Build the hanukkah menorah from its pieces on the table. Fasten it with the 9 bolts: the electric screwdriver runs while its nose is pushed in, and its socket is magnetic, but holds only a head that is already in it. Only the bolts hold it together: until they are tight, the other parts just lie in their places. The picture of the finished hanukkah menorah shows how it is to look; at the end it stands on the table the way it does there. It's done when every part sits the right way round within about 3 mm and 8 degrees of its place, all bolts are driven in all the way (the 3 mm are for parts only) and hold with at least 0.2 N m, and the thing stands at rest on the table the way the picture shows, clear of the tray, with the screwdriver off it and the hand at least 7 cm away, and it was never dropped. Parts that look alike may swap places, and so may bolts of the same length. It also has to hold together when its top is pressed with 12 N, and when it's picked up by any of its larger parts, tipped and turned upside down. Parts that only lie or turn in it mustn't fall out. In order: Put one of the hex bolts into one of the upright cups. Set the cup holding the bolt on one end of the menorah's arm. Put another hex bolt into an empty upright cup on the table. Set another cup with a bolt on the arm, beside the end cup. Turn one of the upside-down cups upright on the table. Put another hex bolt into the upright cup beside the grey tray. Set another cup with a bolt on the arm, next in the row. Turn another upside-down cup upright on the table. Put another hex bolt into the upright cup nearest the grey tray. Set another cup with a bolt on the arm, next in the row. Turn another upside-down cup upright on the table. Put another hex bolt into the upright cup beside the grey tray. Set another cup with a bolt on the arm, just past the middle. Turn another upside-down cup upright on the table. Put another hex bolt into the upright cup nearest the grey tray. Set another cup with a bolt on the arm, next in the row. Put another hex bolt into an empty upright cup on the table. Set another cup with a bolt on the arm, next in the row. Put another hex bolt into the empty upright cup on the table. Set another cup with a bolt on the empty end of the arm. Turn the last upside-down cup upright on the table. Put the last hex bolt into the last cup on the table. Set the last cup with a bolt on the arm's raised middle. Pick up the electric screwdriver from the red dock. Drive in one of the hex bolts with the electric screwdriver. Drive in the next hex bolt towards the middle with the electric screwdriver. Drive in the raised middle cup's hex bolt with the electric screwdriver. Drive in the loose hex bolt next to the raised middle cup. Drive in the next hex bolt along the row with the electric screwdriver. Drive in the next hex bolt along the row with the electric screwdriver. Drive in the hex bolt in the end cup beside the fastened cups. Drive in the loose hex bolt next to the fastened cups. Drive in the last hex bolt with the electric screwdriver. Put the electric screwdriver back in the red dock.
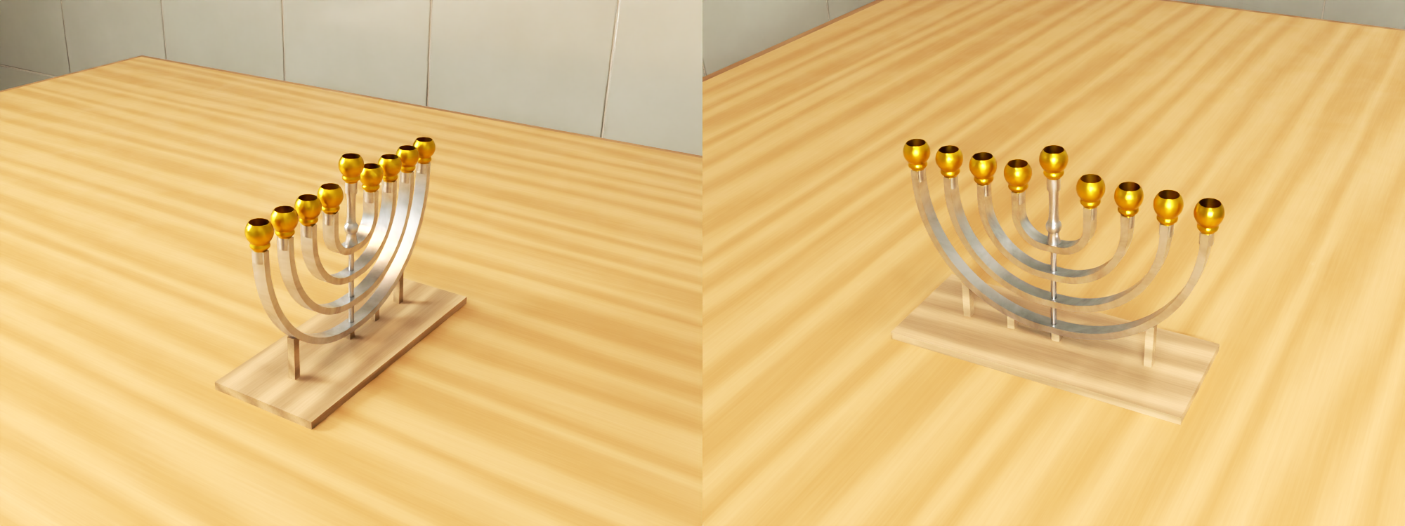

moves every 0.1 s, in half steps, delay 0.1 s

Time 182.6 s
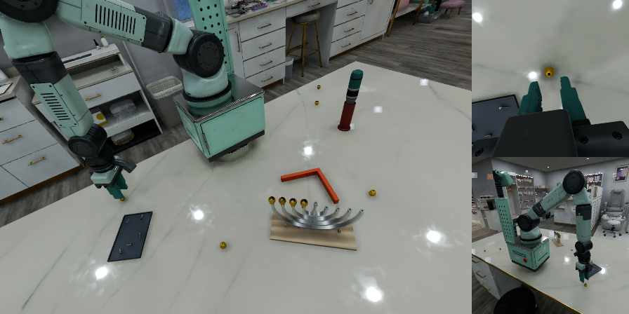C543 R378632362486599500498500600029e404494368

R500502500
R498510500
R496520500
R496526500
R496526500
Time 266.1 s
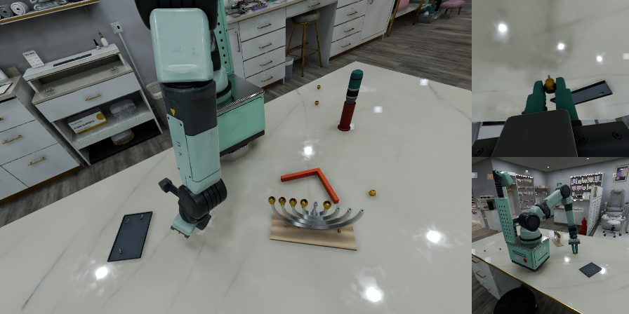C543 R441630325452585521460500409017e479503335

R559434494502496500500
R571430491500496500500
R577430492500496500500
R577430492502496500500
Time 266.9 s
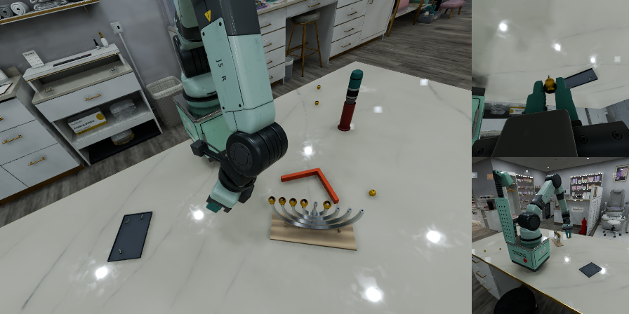C543 R471602322451585518465500406017e486483352

R593452493500494500500
R599460491500494500500
R603468492500494500500
R605476492
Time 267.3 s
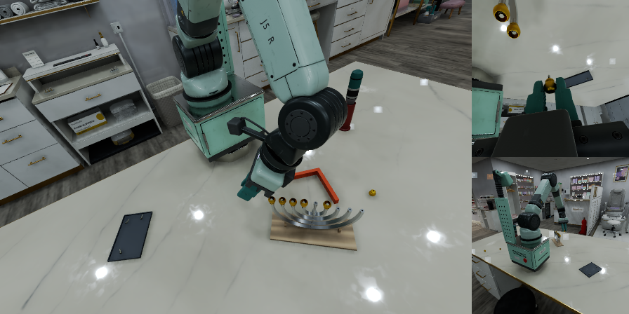C543 R491592321450585516469500405017e492481357

R605486492500494500500
R605496490500494500500
R605508492500494500500
R603520492500494500500
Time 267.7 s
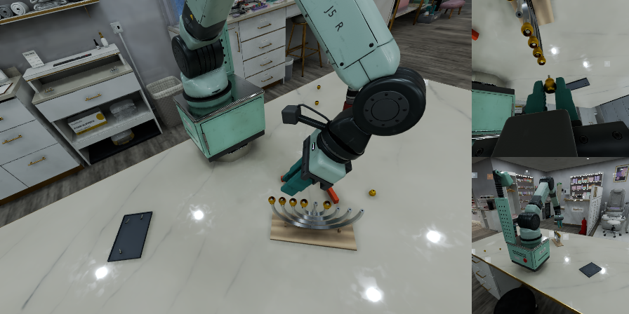C543 R513590319449585514473500404017e501485357

R603530492500494500500
R597536493500494500500
R585538494
R567538495500496498500
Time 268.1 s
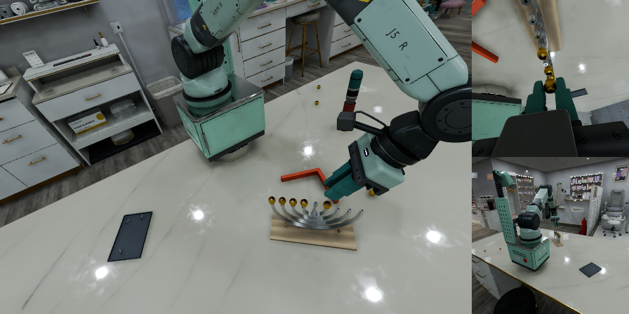C543 R535596317448585512477500403017e514498355

R546532495
R530526496
R514518497
hold
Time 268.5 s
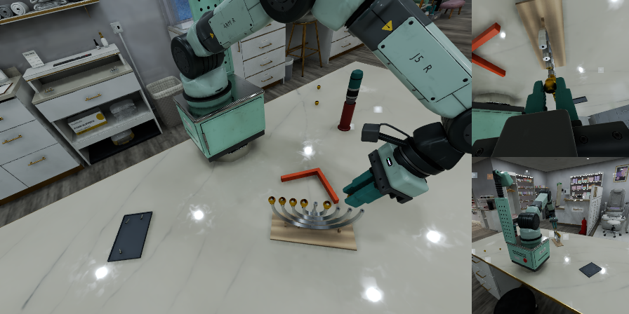C543 R544602316449585512478500402017e520508354

hold
hold
hold
hold
hold
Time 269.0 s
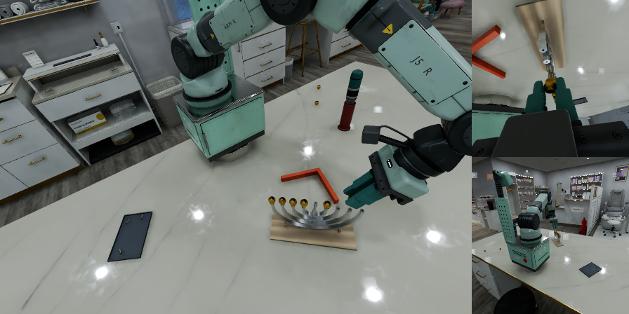C543 R544603316449585512478500402017e521509354

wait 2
R494502502
R486506503498498500500
R480510504
R475512506
R482516505500500502500
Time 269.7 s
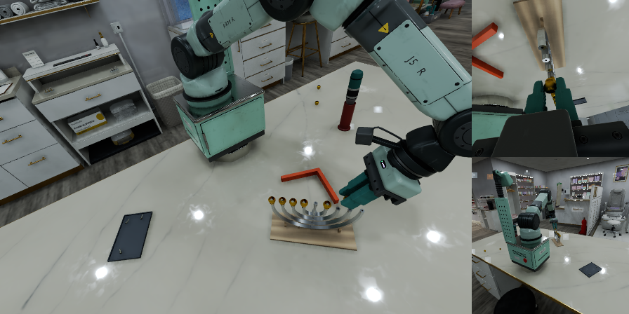C543 R541604317449585511479499402017e520507354

R490520501
R498520502
R500514500
R502510500
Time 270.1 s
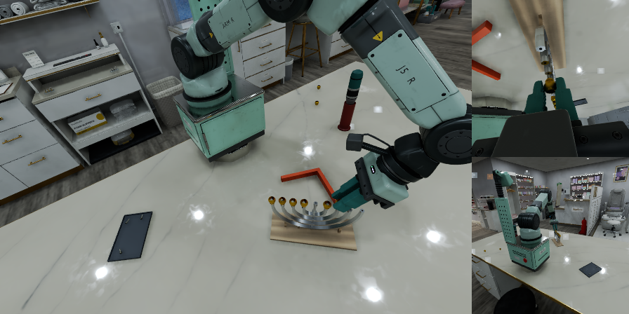C543 R539608317448585511479499402017e520508353

R502508498
hold
R498502498
R496500500
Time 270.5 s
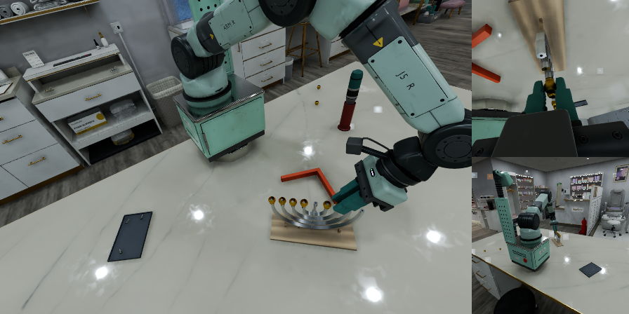C543 R539610317448585511479499402017e520509353

R496500502
R498500504
R502500504
R504500502
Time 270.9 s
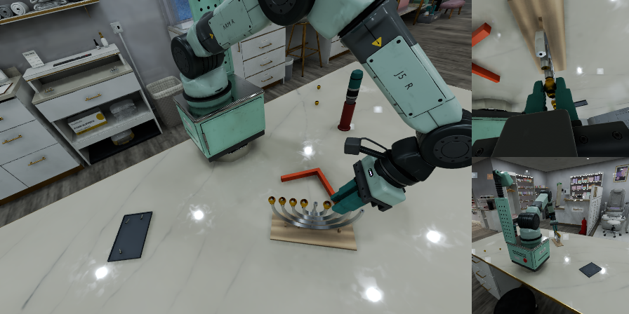C543 R538610318448585510479499402017e520509353

R504502498
R502502496
R498500496
R496500498
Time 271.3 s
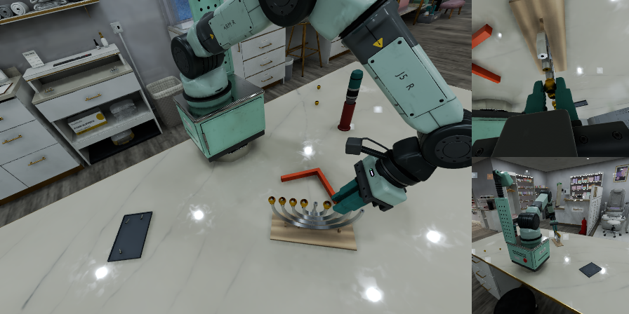C543 R539610318448585511479499402017e520510353

R498502500
R500504502
R502502502500500500515
R500502502500500500514
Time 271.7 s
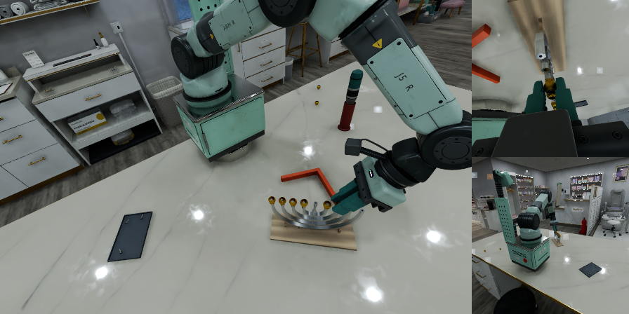C543 R538610317448585510479499402017e520510353

hold
R500500500
hold
hold
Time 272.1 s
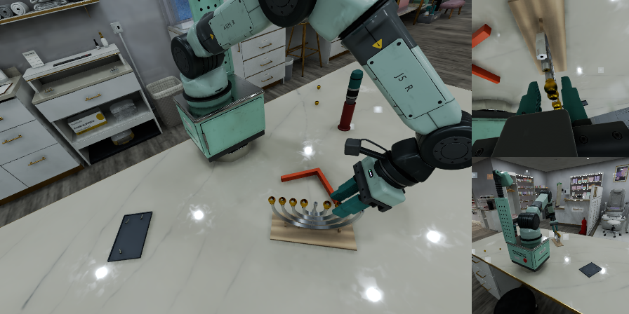C543 R538610318448585510479499402031e520510353

hold
hold
hold
hold
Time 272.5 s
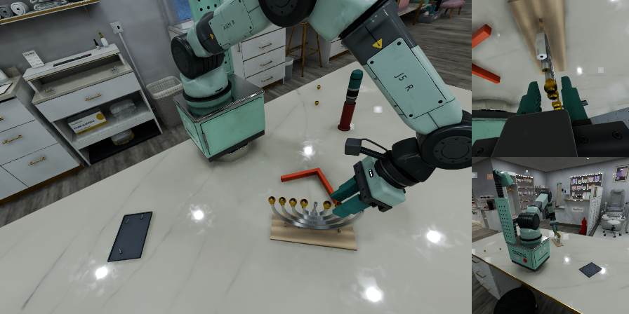C543 R539610318448585510479499402031e520510353

hold
hold
hold
hold
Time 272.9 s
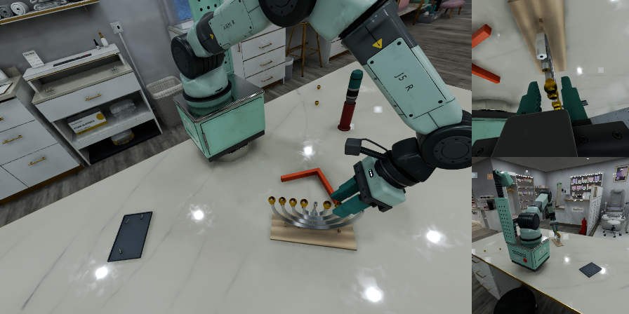C543 R539610317448585510479499402031e520510353

hold
Re507498509
hold
hold
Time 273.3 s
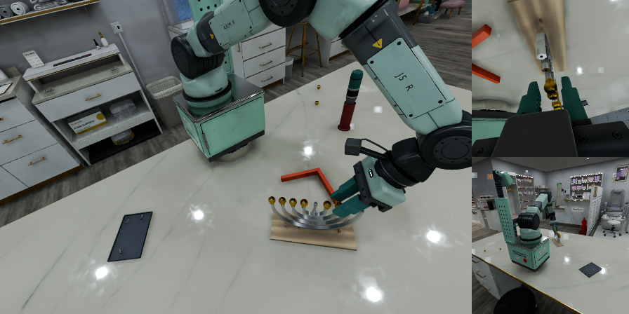C543 R538610317448585510479499402031e521509353

hold
hold
hold
hold
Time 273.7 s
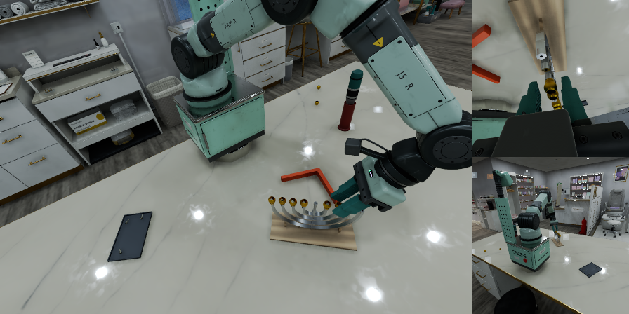C543 R538610317448585510479499402031e521509354

hold
hold
hold
hold
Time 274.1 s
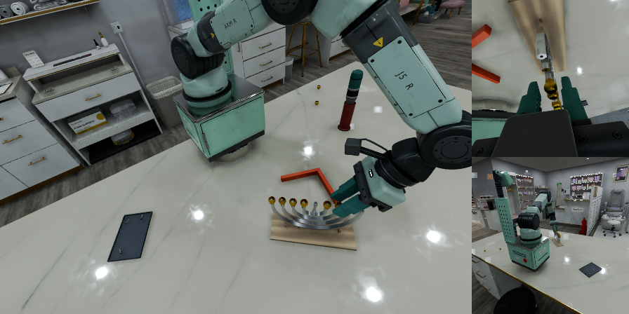C543 R538610318448585510479499402031e521509354

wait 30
R502496500
R506484498
R506466498500502498500
R498446498500510496500
R480442497499522492500
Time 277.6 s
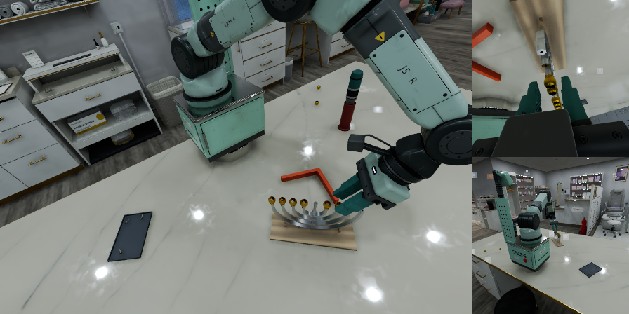C543 R539607317449585511478499402031e521508354

R456466493495538488500
R434494493493548483500
R424510492491554483500
R424514492489554483480
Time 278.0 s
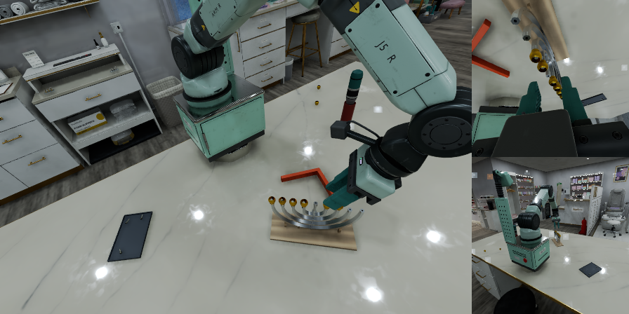C543 R531600316460590519455499411031e511497353

R424514492489556485500
R426514492489556487500
R422514492487554489500
R416514492485556491500
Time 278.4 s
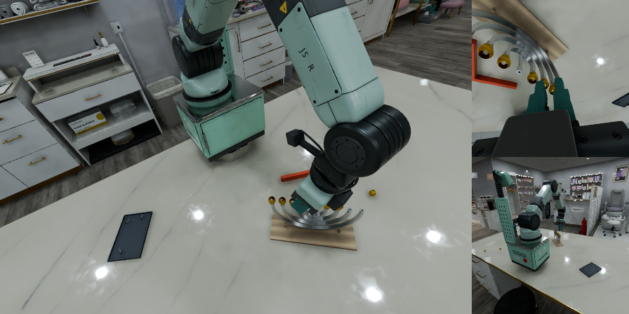C543 R516603315479595524424500436011e498490351

R418514492486556493500
R418514492486556495500
R422514494488554497500
R420516496490556497500
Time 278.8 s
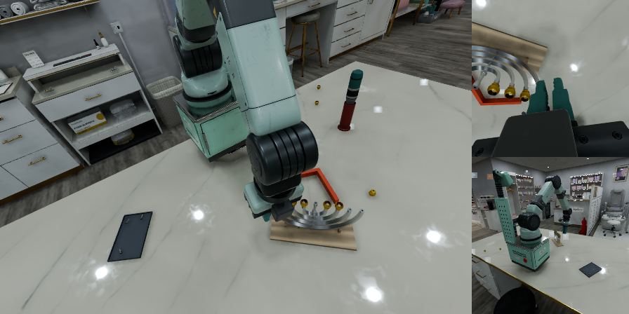C543 R498606313494598519404499472011e487485351

R418518496490558499500
R418518496492558501500
R418518496492558501500
R416518496494558502500
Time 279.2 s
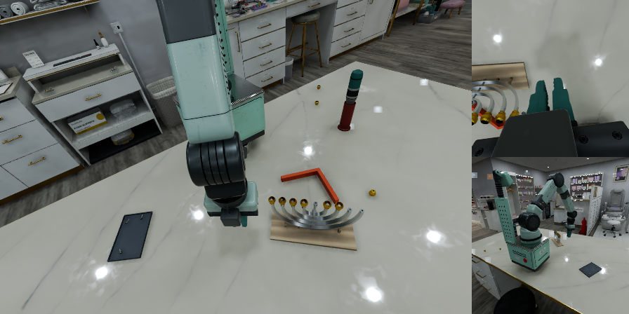C543 R481609312501599513401499513011e478483350

R420516498494556502500
R418516500494556504500
R417516504494558506500
R419518504496558506500
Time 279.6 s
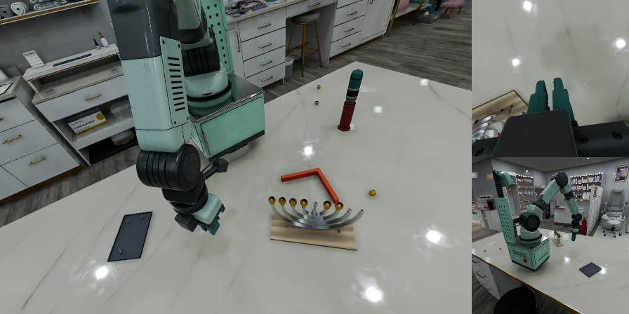C543 R464613312504600507415500553011e470484348

R420520502496556504500
R420520502496556504500
R419518504496558506500
R425516504497556508500
